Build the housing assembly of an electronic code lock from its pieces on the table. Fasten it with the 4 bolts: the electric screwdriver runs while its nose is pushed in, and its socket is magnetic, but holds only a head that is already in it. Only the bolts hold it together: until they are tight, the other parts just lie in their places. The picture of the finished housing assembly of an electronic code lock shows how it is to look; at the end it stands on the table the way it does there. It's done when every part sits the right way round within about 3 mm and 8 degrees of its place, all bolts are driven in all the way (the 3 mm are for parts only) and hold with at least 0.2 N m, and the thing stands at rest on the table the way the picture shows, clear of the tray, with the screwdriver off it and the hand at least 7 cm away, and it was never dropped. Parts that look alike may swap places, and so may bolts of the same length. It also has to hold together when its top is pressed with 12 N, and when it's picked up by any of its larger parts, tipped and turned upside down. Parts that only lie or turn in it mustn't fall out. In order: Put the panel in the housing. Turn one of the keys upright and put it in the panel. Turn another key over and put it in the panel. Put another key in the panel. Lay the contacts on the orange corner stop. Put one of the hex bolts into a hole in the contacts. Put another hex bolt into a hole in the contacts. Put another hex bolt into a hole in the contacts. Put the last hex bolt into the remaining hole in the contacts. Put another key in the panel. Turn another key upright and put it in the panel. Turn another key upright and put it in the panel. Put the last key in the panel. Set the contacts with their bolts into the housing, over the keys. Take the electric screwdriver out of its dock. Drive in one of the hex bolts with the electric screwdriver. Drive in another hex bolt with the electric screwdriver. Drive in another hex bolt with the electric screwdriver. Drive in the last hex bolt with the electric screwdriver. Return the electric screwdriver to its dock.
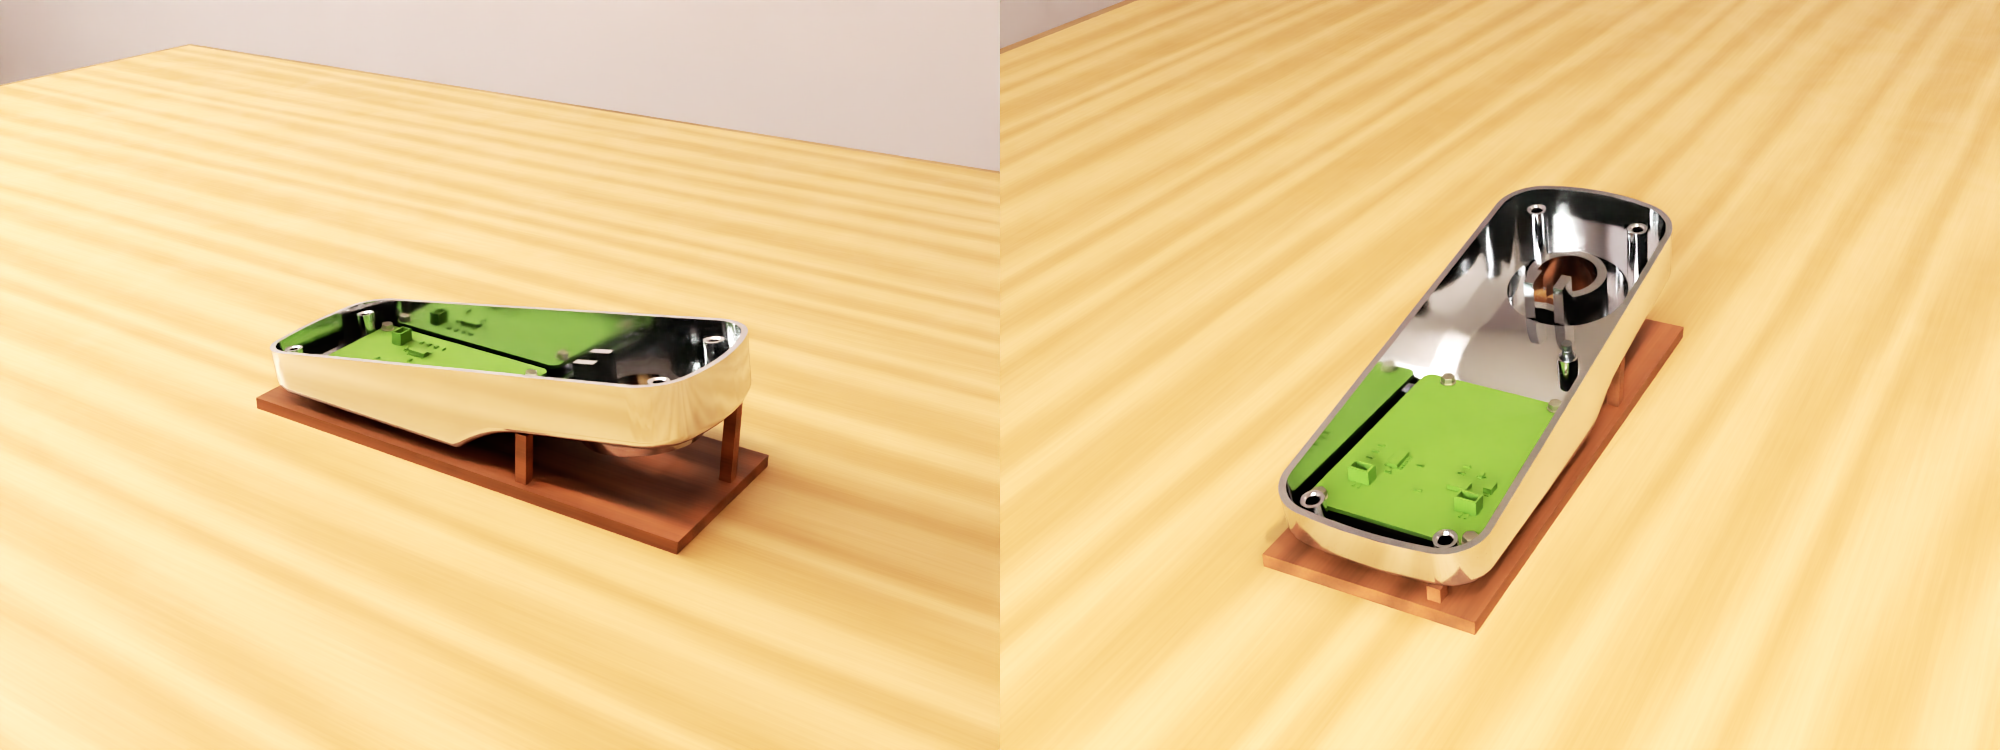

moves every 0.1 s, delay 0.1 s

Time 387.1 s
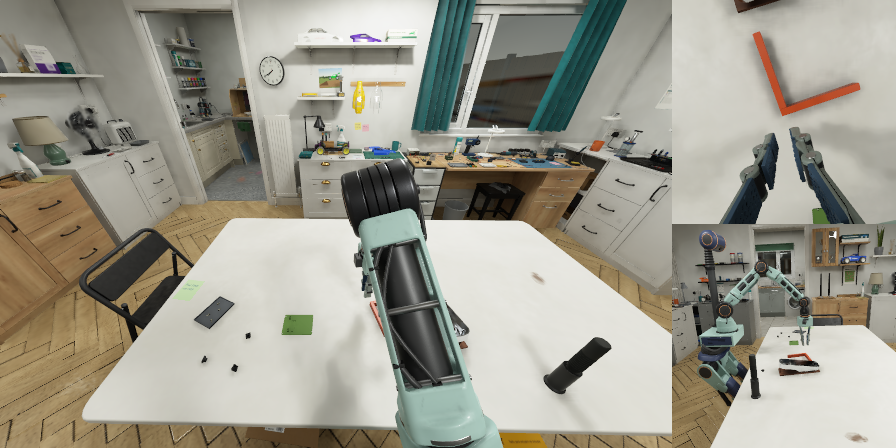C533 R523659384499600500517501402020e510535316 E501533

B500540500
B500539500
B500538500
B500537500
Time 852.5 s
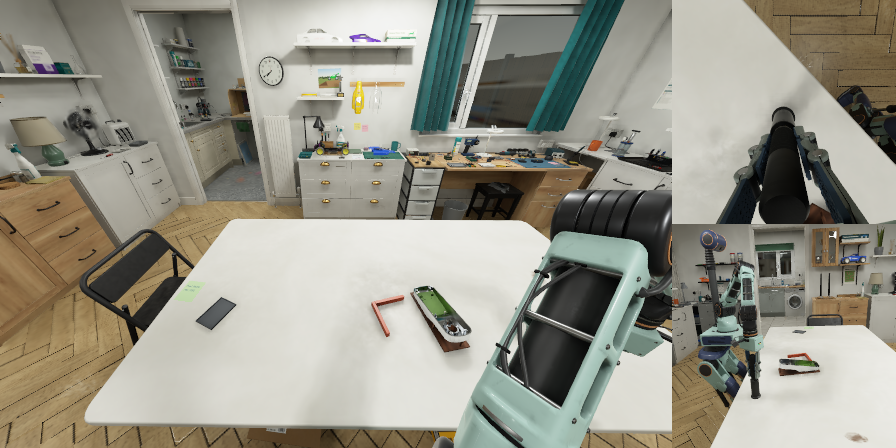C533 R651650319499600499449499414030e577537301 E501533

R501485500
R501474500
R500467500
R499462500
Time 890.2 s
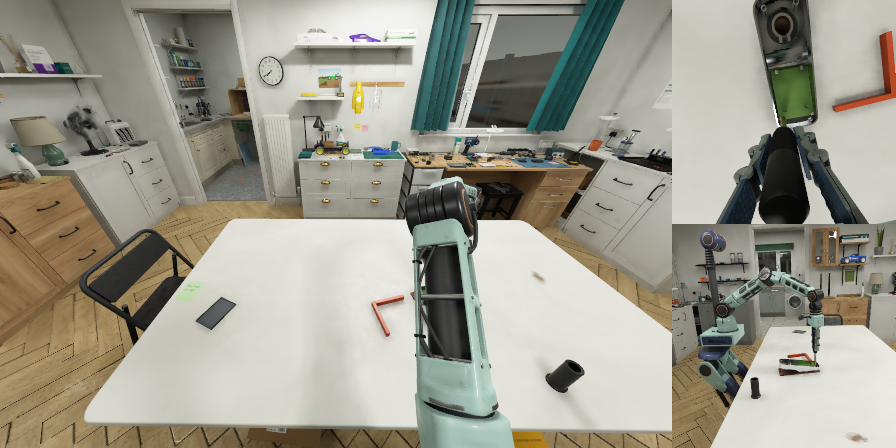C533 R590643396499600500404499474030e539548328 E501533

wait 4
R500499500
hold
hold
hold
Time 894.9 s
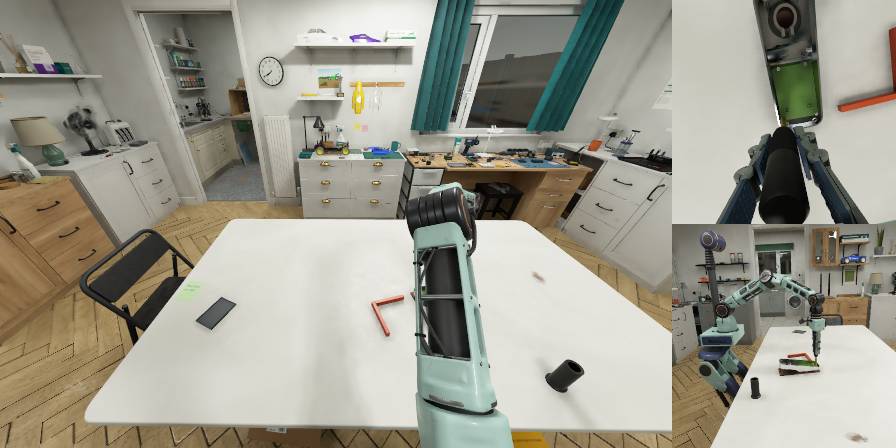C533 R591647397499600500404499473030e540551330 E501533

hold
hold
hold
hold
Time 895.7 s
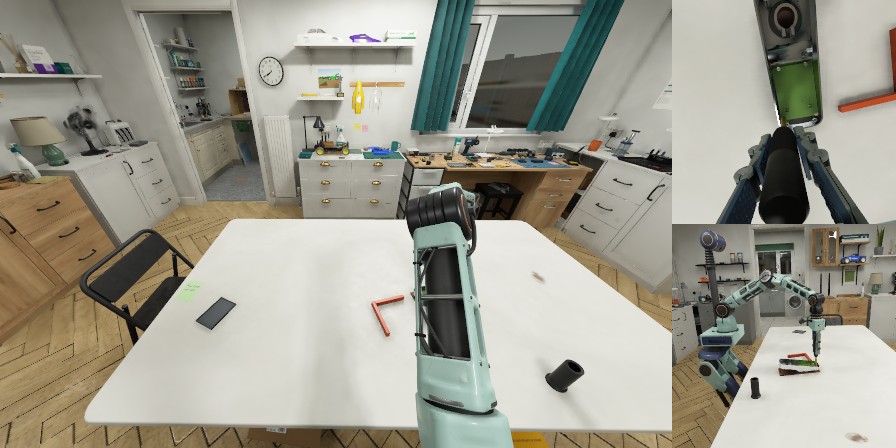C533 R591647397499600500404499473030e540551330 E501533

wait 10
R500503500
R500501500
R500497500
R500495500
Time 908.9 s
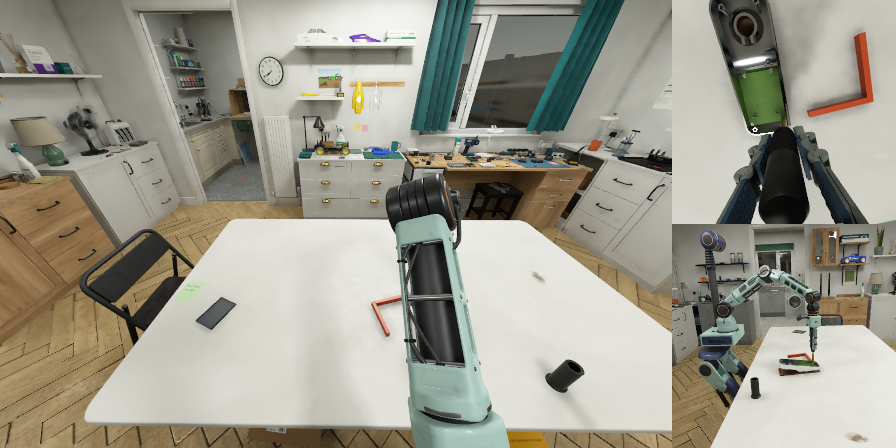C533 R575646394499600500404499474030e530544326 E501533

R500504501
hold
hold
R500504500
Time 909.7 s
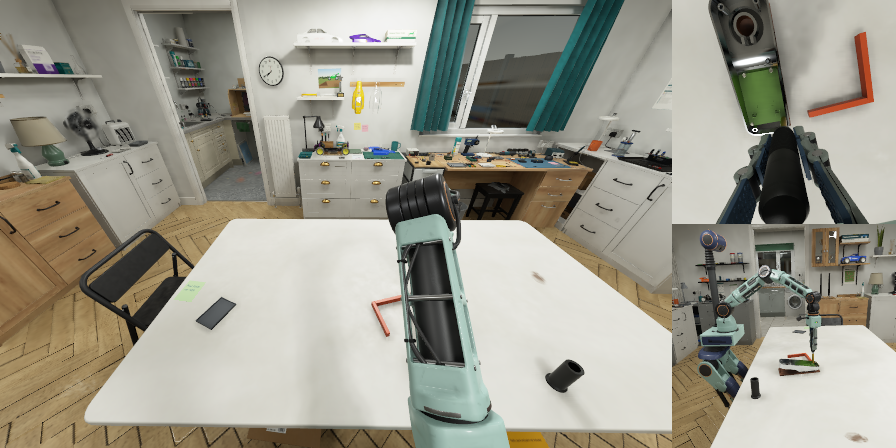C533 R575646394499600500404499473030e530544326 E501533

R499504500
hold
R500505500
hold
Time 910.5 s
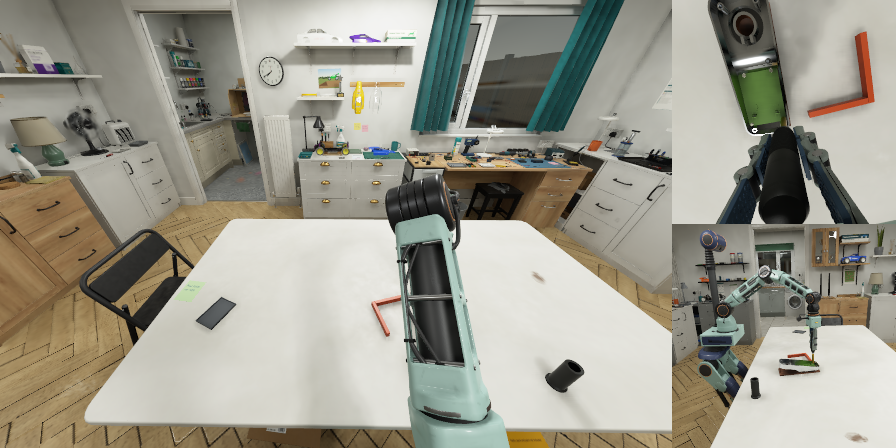C533 R575647395499600500404499473030e530544326 E501533

R500505500
hold
hold
hold
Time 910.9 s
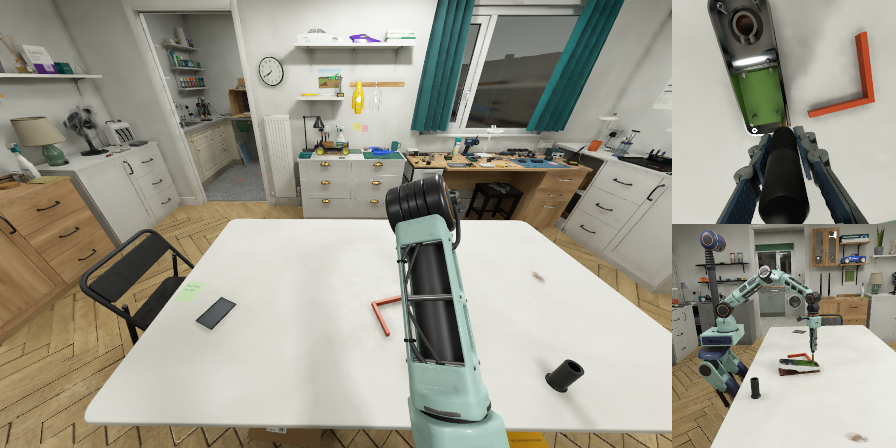C533 R575647394499600500404499473030e530544326 E501533

hold
hold
hold
hold
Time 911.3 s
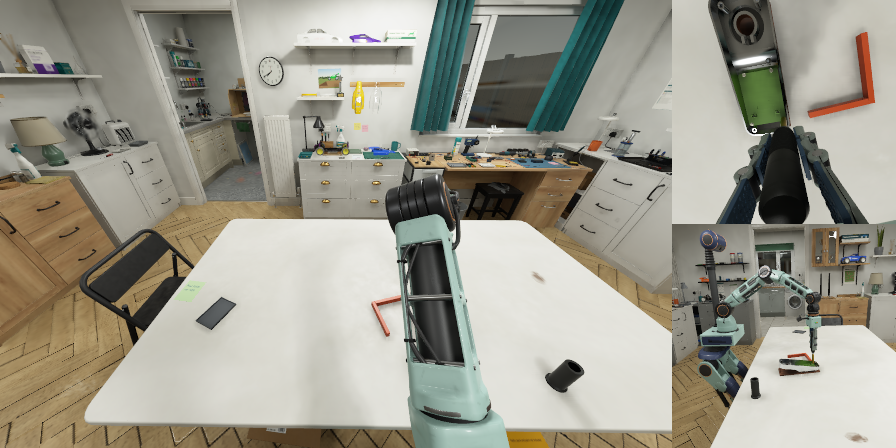C533 R575647394499600500404499473030e530544326 E501533

hold
hold
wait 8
R500503500
R500501500
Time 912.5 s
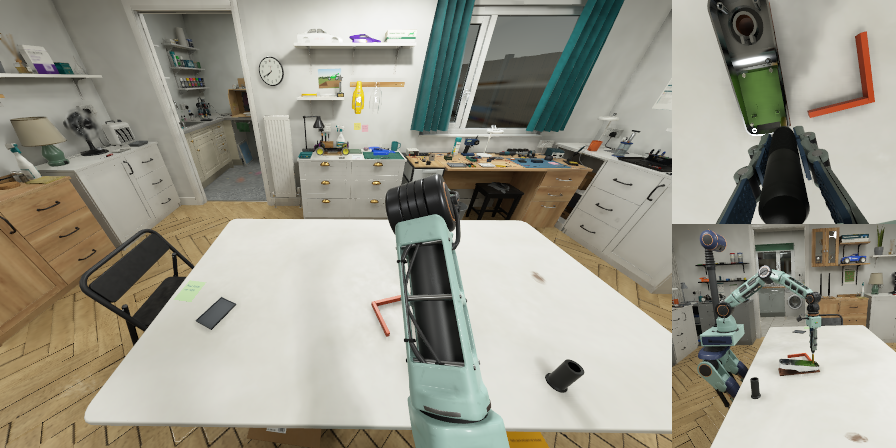C533 R575647394499600500404499473030e530544326 E501533

R500498500
R500494501
R499492501
R500490500
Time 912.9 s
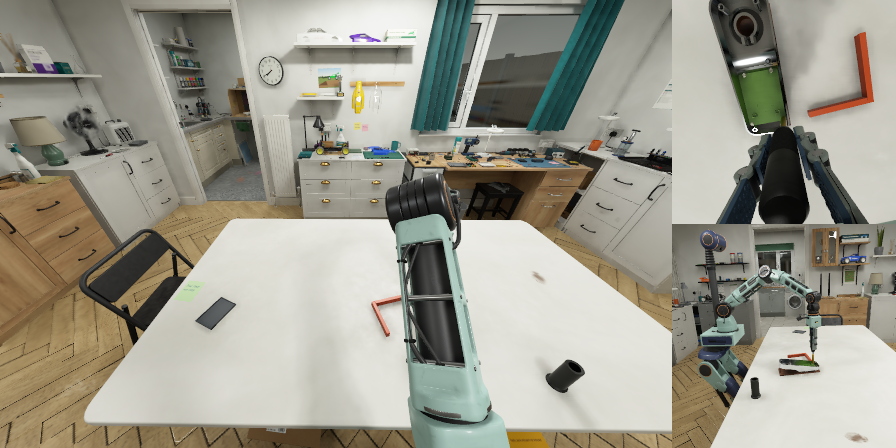C533 R575646394499600500404499474030e529544326 E501533

R500492499
R502495498
R505494494
R509493486
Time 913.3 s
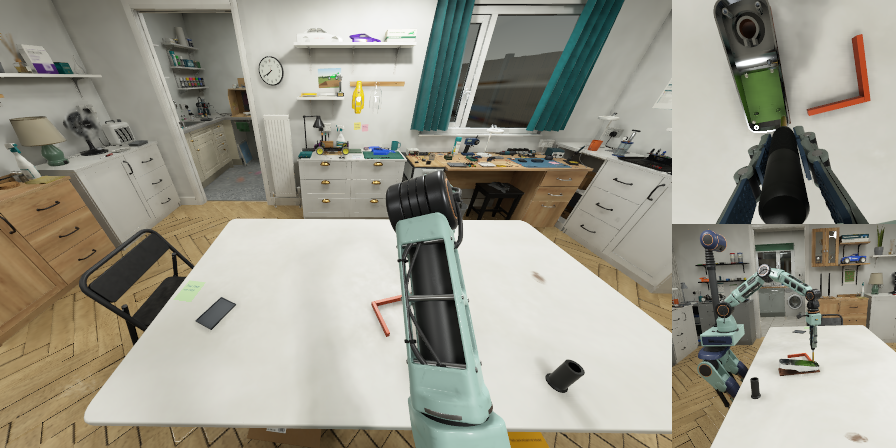C533 R575643394499600500404499473030e529542325 E501533

R515493478
R520495470
R522496468
R521496469
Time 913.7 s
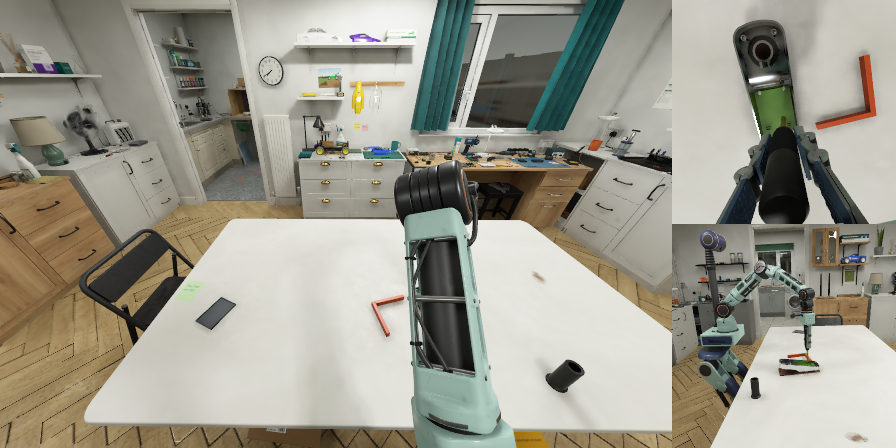C533 R582641383499600501404499473030e531537320 E501533

R516496476
R511497483
R507498490
R503499496
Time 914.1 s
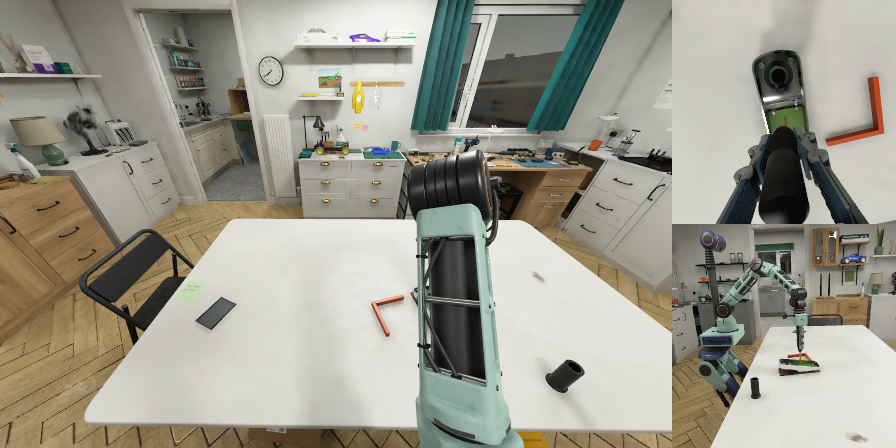C533 R588639374499600501404499474030e534532316 E501533

hold
hold
R500499500
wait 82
R504503499
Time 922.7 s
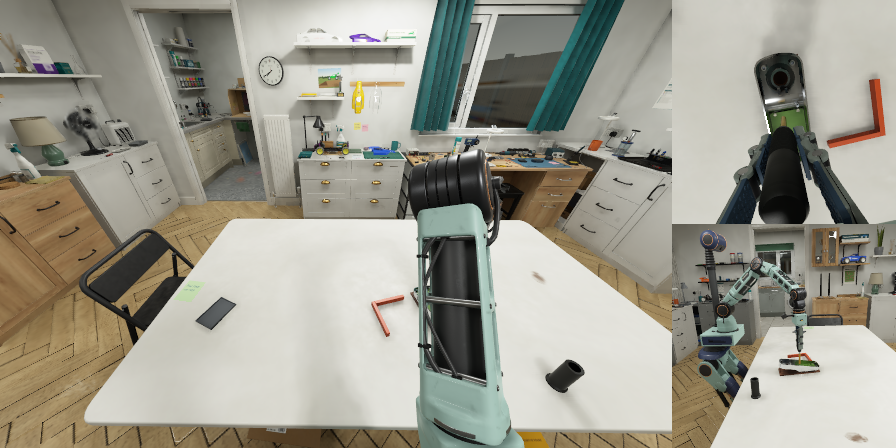C533 R589639374499600500404499474030e534532316 E501533

R511510499
R514514499
R510509499
hold
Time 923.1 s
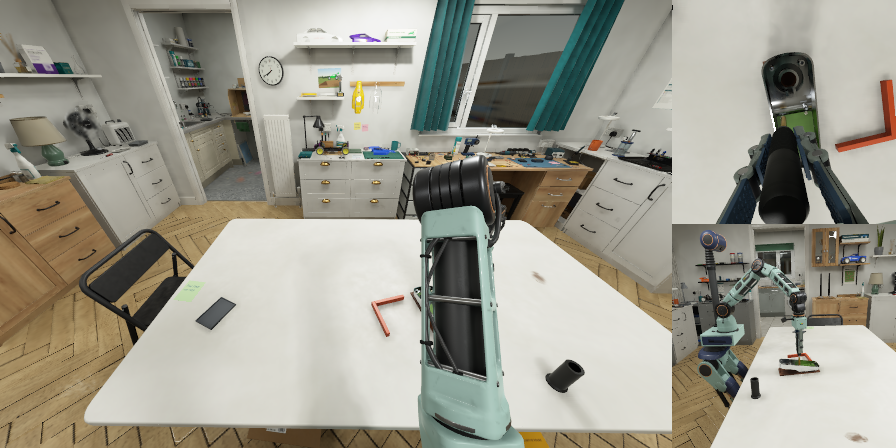C533 R593644373499600500404499474030e536534318 E501533

hold
hold
hold
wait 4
R500501500
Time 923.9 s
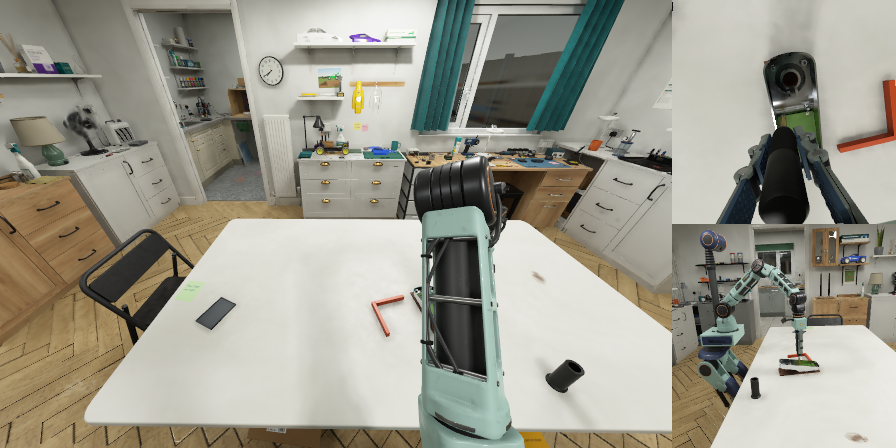C533 R593644373499600500404499474030e537535318 E501533

R500506500
R500508500
R500506500
hold
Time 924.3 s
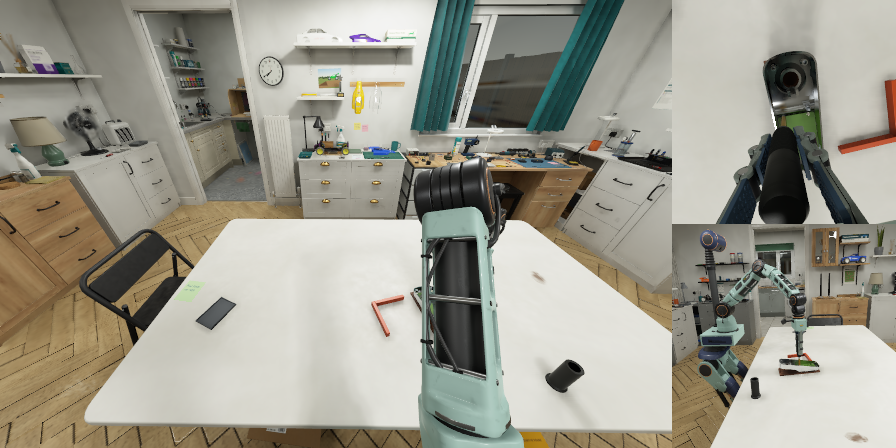C533 R593646373499600500404499474030e537535319 E501533

hold
hold
hold
hold
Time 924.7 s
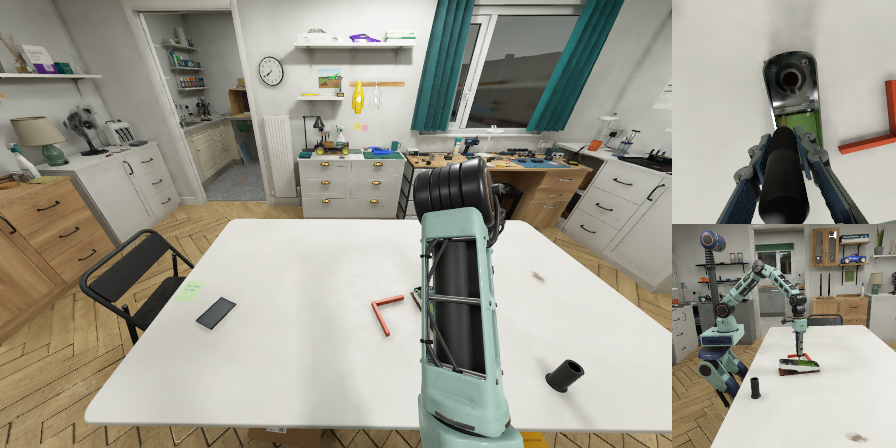C533 R593646373499600500404499474030e537535319 E501533

hold
hold
hold
hold
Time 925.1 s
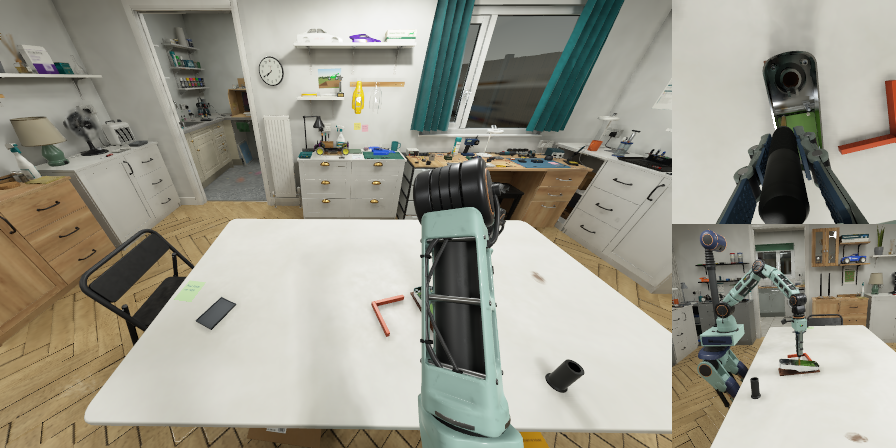C533 R593646373499600500404499473030e537535319 E501533

R500504500
hold
R500504500
hold
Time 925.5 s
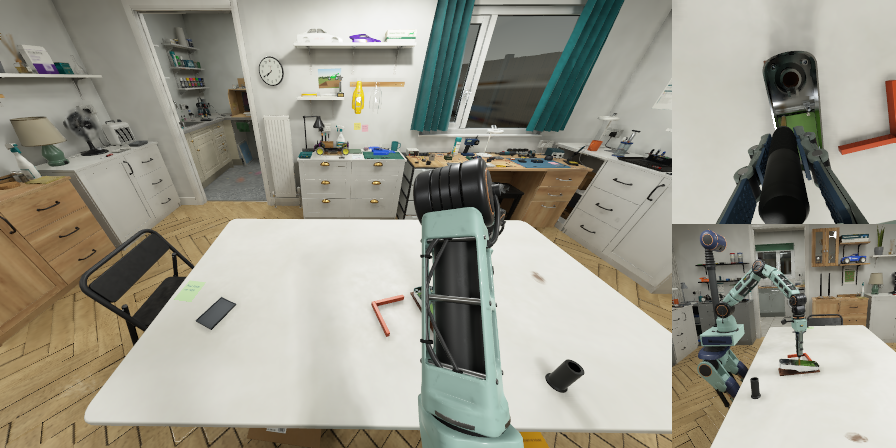C533 R593646373499600500404499473030e537536319 E501533

hold
R500504500
hold
R500504500
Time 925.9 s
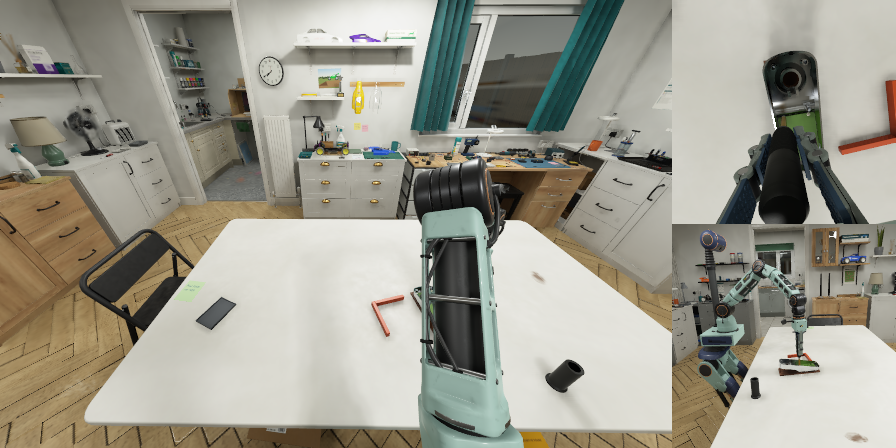C533 R593646373499600500404499473030e538536319 E501533

hold
R500505500
hold
hold
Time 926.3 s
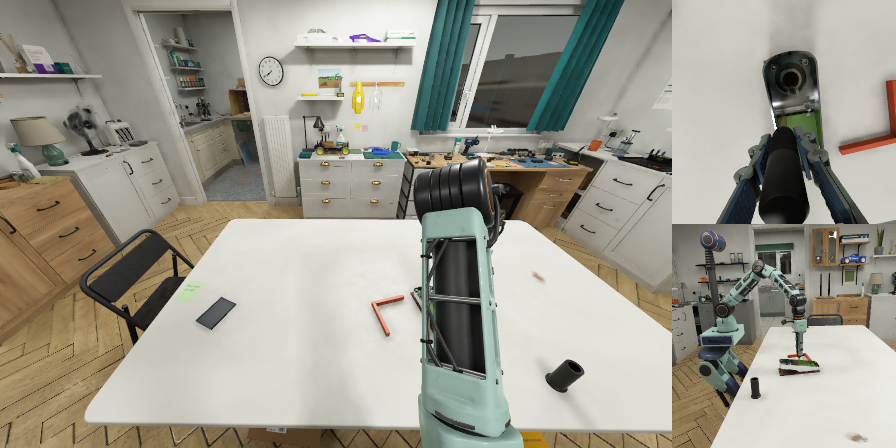C533 R593646373499600500404499473030e538536319 E501533

hold
R500505500
hold
hold
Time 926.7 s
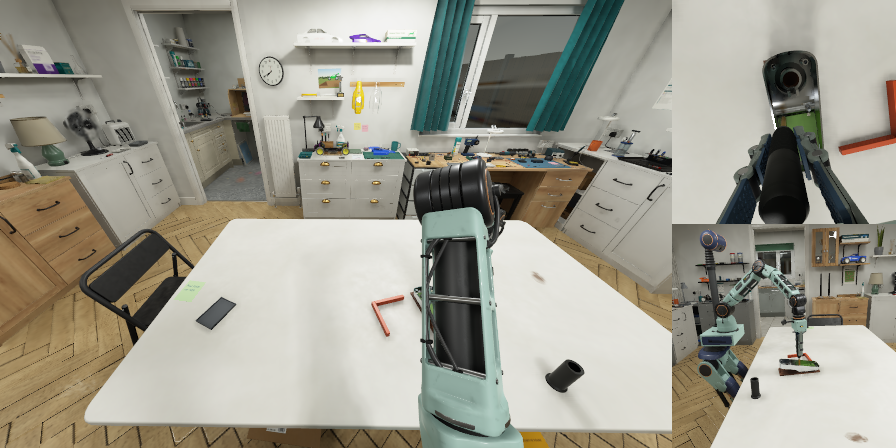C533 R593647373499600500404499473030e538536319 E501533

hold
R500505500
hold
R500505500
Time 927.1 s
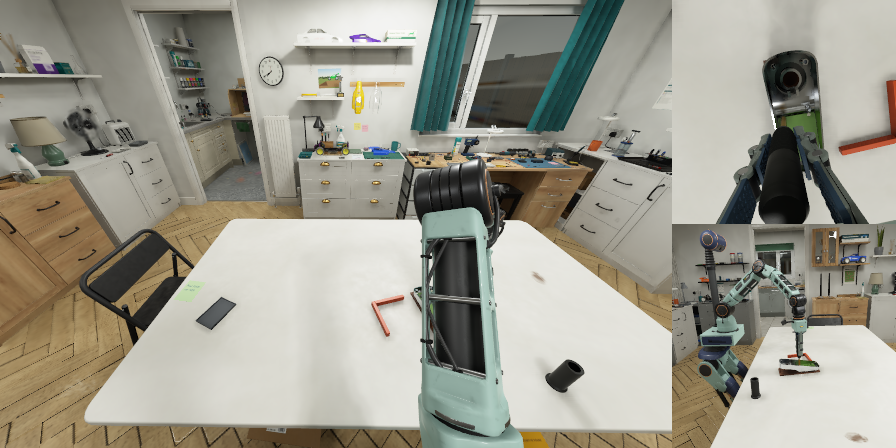C533 R593647373499600500404499473030e538536320 E501533

hold
hold
hold
hold
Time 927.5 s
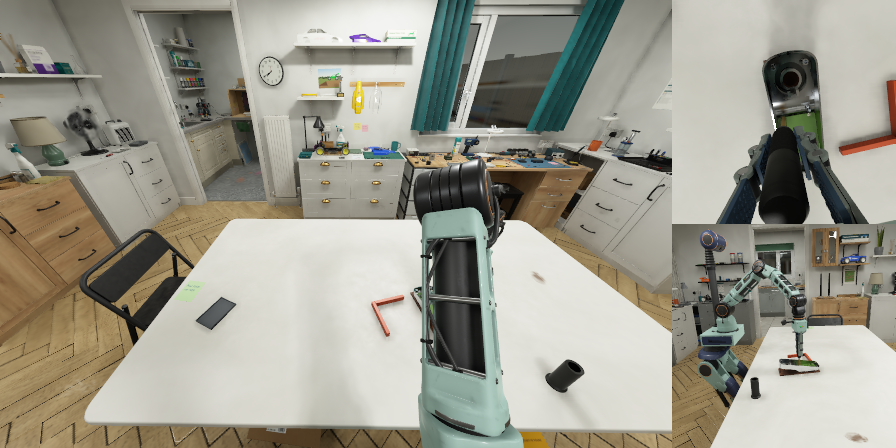C533 R593647373499600500404499473030e538536320 E501533

hold
hold
hold
hold
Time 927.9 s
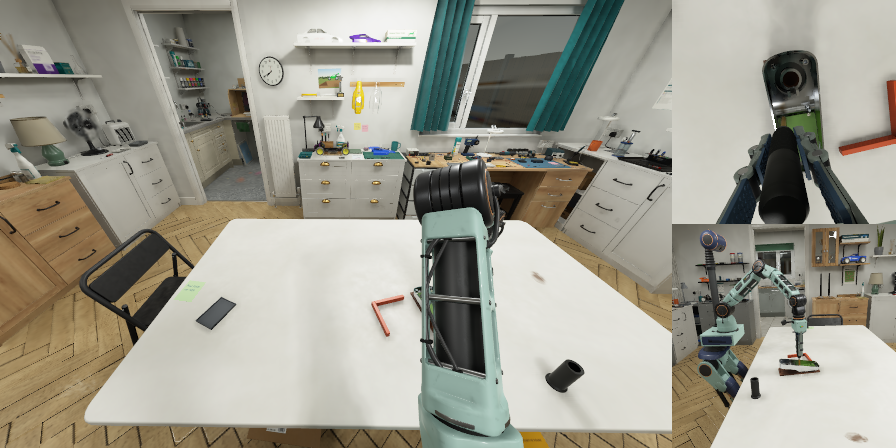C533 R593647373499600500404499473030e538536320 E501533

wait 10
R500504500
R500502500
R500499500
R500494500
R500492500
R500490500
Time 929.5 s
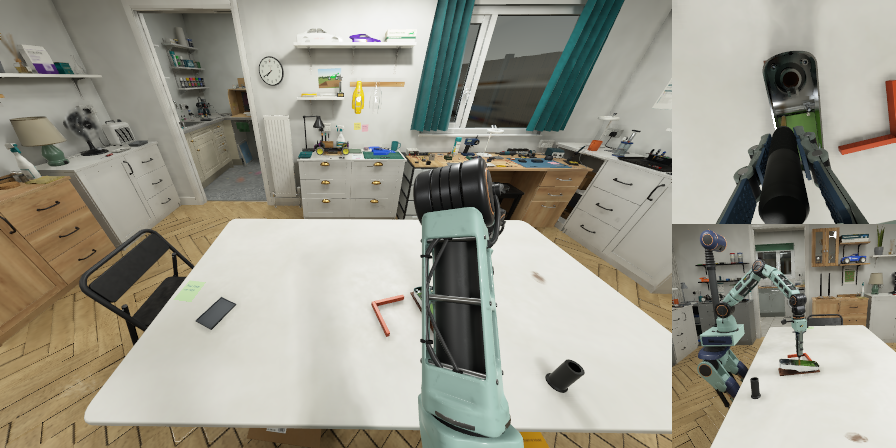C533 R593646373499600500404499473030e537535319 E501533

R499491500
R498491501
R497488501
R493482501
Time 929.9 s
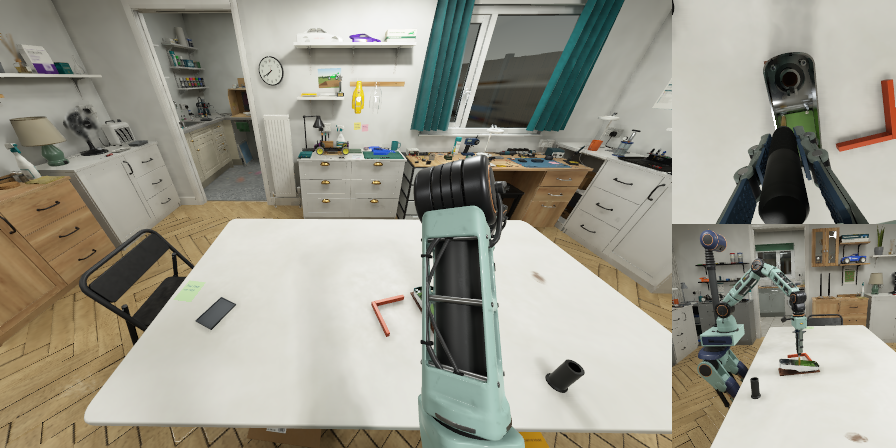C533 R593642373499600501404499474030e537534317 E501533

R490478501
R491480501
R494486500
R497493501
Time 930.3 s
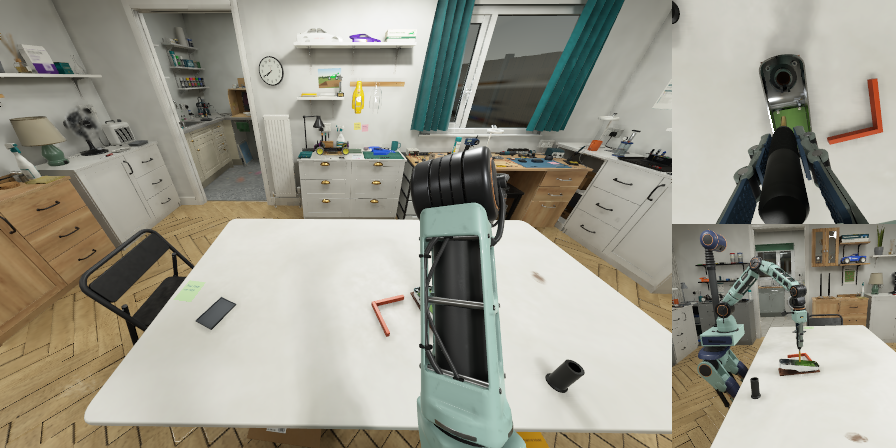C533 R590634374499600501404499474030e534530314 E501533

hold
hold
hold
hold
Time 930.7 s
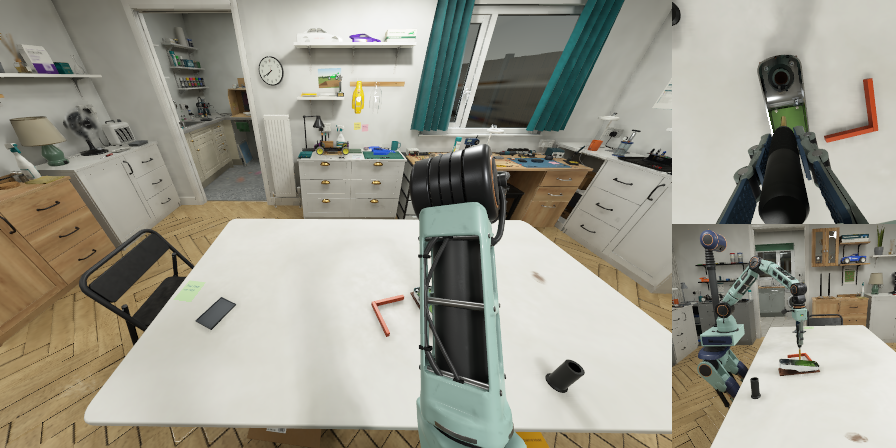C533 R589633374499600500404499474030e534530314 E501533

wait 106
R502498498500501500500
R505497495
R512495489500503500500
R520493482500505500500
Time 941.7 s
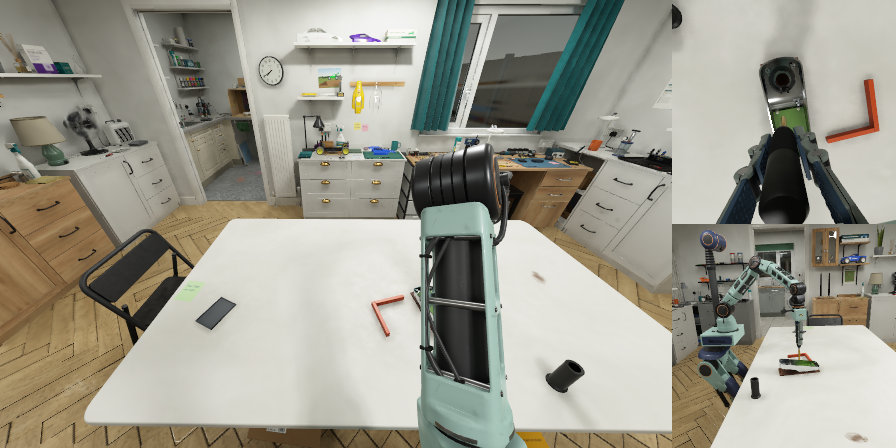C533 R590632373499600500403499475030e534530313 E501533

R527492476500506500500
R531493473500507500500
R532494472500508500500
R533495472500508500500
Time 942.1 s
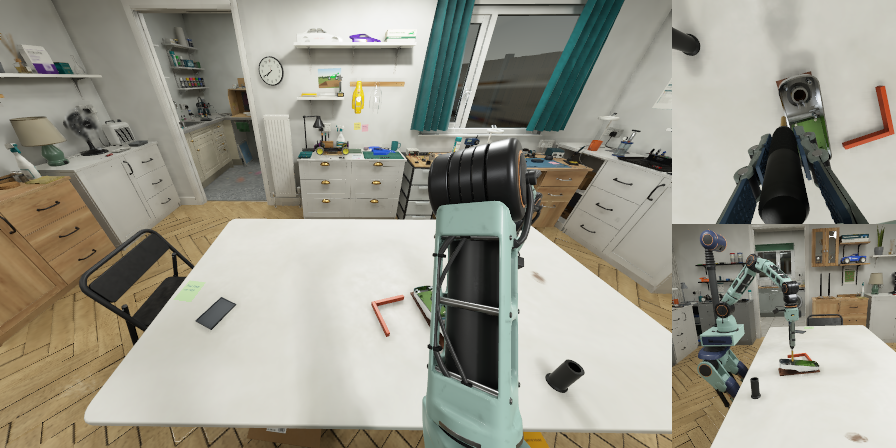C533 R602630362499600501401499485030e538527310 E501533

R533494472500508500500
R532494472499508499500
R533494471499508499500
R534495469500508499500
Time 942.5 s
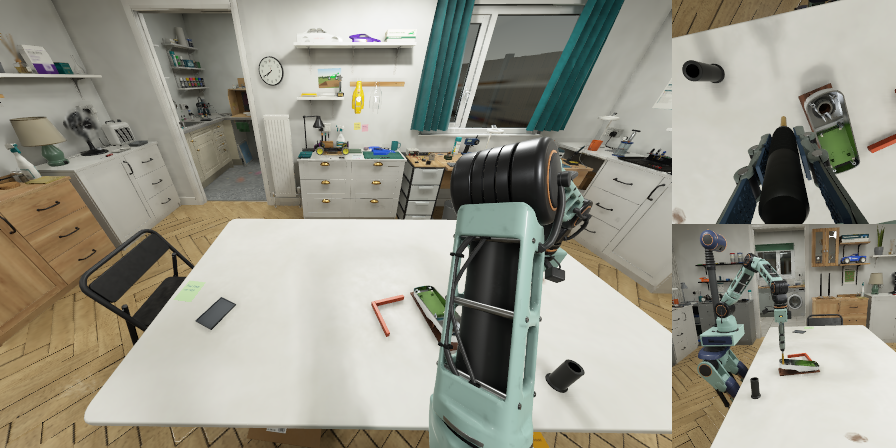C533 R616627350499600500400499497030e545526308 E501533

R534495469500508500500
R533494471500508500500
R533494472500507500500
R532495472500507499500
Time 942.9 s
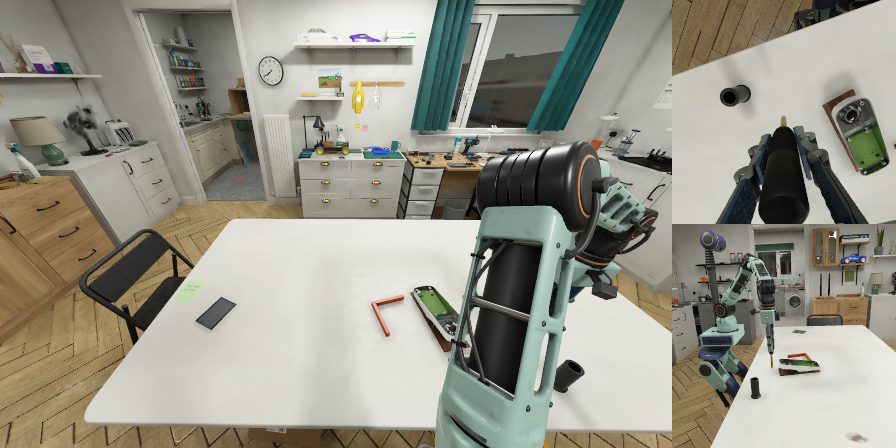C533 R631625337499600501400499509030e552527306 E501533

R532494473500508499500
R532494474500508499500
R531496475500507500500
R527499477500506500500
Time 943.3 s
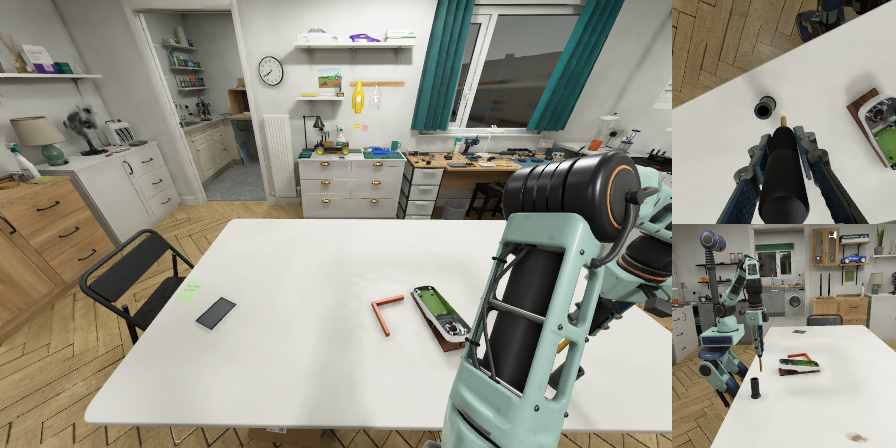C533 R645623325500600501402499520030e561529304 E501533

R518500484500505500500
R509500492
R504499498500501499500
hold
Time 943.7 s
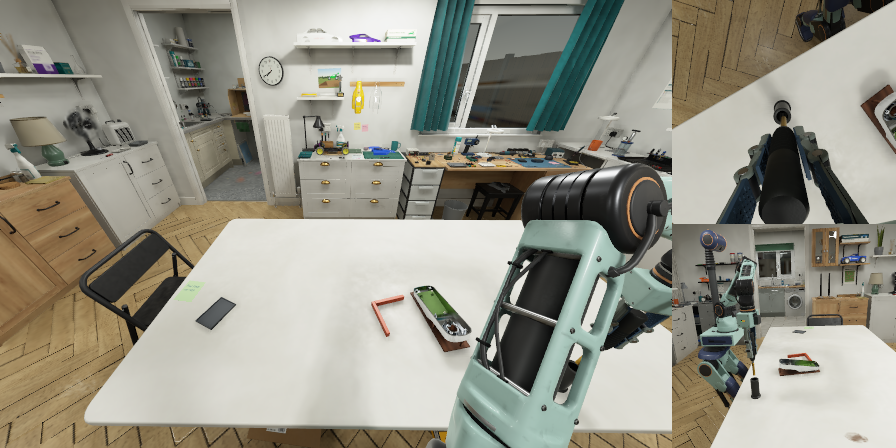C533 R652624319499600501403499525030e568532303 E501533

hold
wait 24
R500500500
R500502500
R500507500
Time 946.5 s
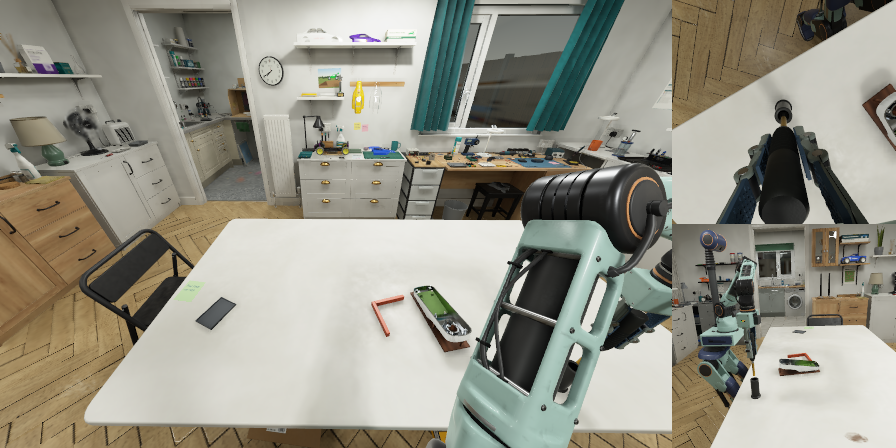C533 R652624319500600501403500526030e568532303 E501533

R500514499
R500521499
R500526500
R500529501
